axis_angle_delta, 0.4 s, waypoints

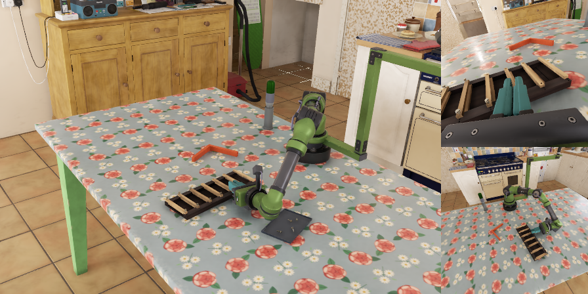R 437 89 42, -13 -97 -20, -99 13 0, 6. Camera 1245 1129 814, -53 -73 -43, -82 58 2

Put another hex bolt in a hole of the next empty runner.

position: 0.0 0.0 -0.2; gripper: 0.0
